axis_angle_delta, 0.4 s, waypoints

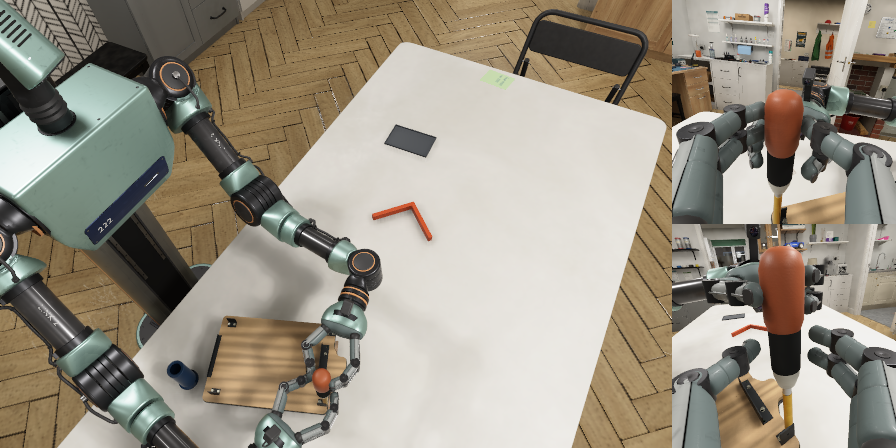R 663 -110 212, 19 98 -2, 98 -19 -1, 44, tips 0 -31 146, 12 30 146, -12 30 147. L 664 -96 259, 16 -99 0, -99 -16 3, 27, tips 0 22 144, 12 -23 146, -12 -23 146. Base. Camera 833 -250 1088, -32 46 -83, 86 51 -5

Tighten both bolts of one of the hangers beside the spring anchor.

right position: 0.0 0.0 -0.4; rotation: -0.62 0.46 0.63 1.0; gripper: 3.2; thumb: 0.0 0.7 0.0; index: 0.0 -0.7 0.0; middle: 0.0 -0.6 0.0
left position: 0.0 0.0 -0.4; gripper: 1.2; thumb: 0.0 -3.1 -1.6; index: 0.0 2.5 -1.0; middle: 0.0 2.7 -1.1
base: 0.0 0.0 0.0
